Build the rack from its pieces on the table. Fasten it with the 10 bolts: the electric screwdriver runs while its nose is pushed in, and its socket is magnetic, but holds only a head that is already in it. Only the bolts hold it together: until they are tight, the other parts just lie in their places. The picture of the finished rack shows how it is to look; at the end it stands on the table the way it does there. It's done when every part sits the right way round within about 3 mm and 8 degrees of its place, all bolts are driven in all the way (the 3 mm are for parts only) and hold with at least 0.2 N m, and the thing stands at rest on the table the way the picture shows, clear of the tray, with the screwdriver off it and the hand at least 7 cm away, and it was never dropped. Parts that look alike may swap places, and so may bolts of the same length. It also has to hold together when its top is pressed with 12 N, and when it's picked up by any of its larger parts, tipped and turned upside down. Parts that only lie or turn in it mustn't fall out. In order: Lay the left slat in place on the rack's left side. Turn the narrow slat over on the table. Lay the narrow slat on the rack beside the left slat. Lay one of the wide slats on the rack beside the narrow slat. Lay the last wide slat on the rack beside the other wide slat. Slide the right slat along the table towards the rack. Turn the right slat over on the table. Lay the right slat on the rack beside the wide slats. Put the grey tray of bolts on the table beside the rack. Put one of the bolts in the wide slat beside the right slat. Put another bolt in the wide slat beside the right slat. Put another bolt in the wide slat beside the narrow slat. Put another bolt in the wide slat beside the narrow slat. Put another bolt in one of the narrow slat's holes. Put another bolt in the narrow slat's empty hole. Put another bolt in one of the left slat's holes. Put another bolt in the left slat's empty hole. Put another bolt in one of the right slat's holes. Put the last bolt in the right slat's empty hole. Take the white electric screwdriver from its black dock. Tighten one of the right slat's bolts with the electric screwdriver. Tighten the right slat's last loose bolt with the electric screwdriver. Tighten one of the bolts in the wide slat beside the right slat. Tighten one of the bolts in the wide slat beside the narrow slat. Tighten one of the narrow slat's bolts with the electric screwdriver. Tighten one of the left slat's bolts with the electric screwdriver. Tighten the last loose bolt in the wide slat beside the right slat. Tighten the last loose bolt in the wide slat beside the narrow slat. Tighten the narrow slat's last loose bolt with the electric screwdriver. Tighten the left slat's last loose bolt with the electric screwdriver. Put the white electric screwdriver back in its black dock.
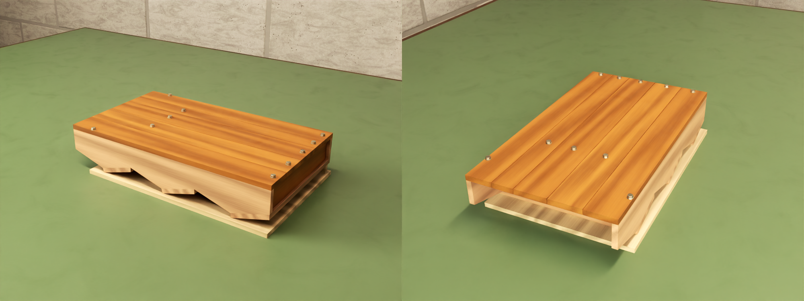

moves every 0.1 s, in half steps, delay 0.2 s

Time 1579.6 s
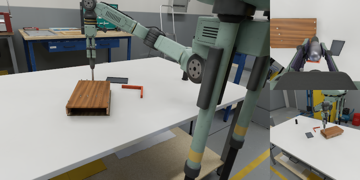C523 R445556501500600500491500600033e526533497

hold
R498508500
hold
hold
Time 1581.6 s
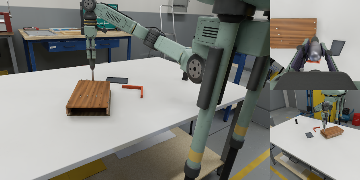C523 R445557501501600500491500600033e526533497

R500508500
hold
hold
hold
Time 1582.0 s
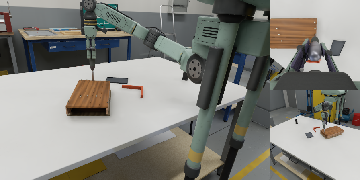C523 R445557501500600500490500600033e527533497

hold
hold
hold
hold
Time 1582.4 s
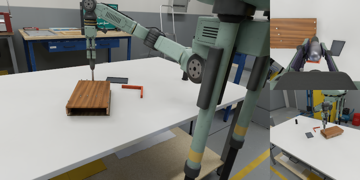C523 R445557501500600500491500600033e527533497

hold
hold
hold
hold
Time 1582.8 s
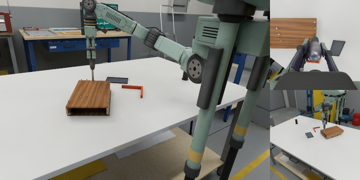C523 R445557501500600500491500600033e527533497

hold
hold
hold
hold
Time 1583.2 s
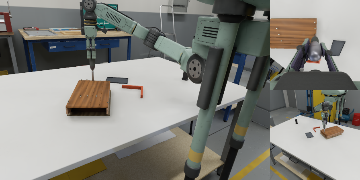C523 R445557501500600500491500600033e527533497

hold
hold
hold
hold
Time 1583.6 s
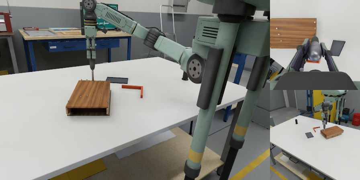C523 R445557501500600500491500600033e527533497

hold
hold
hold
hold
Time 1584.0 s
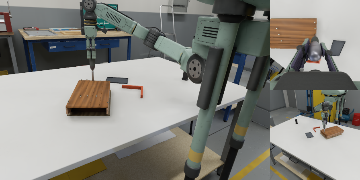C523 R445557501500600500491500600033e527533497

hold
hold
hold
hold
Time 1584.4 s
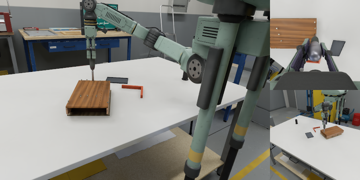C523 R445557501500600500491500600033e527533497

R499504494502500500500
R499500486510500501500e510490505
R502502472520500502500e518478506
R503504460528500504500e524468506
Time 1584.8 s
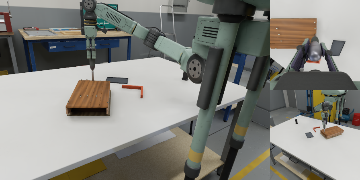C523 R445557501500600502491498600033e527532497

R504508452534500505500e520460502
R502508452534500503500e512450495
R502514454534500503500e505448490
R501514460530500503500e499448484
